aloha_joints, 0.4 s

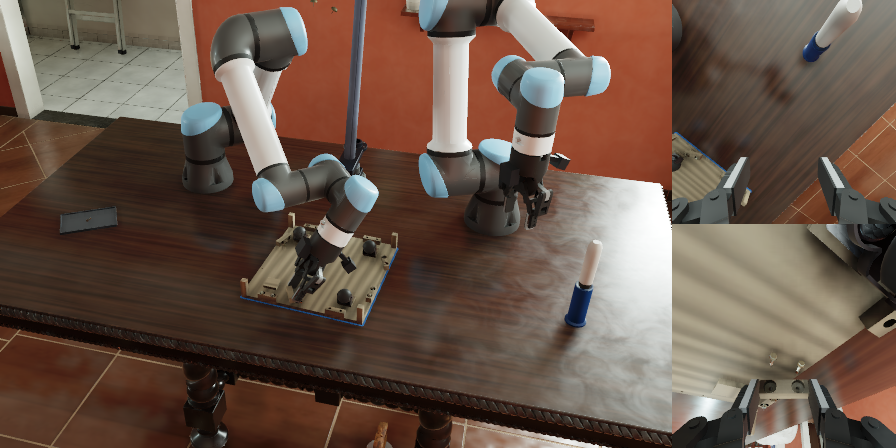R joints 42 36 91 120 121 106, 527 7 48, 26 -46 -85, 88 47 1, 46. L joints -26 -13 109 96 90 -76, 469 469 296, -1 0 -100, 77 64 -1, 63. Camera 1724 401 1075, -80 -20 -56, -25 97 1
[-0.451, -0.234, 1.908, 1.673, 1.573, -1.327, 0.73, 0.725, 0.633, 1.596, 2.091, 2.112, 1.848, 0.53]

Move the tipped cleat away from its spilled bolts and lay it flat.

[-0.451, -0.234, 1.908, 1.672, 1.573, -1.327, 0.73, 0.646, 0.521, 1.671, 2.109, 1.924, 1.817, 0.41]
